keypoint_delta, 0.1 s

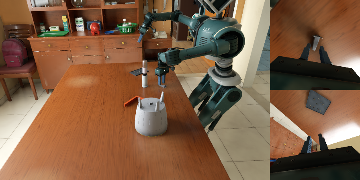R 28 446 1688, -41 91 11, -26 0 -97, 25. L 184 685 1359, 0 100 0, -72 -1 -70, 32. Base. Camera 716, -1 48 88, 100 3 0

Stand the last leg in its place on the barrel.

R500500500 L500512501500500500500500500
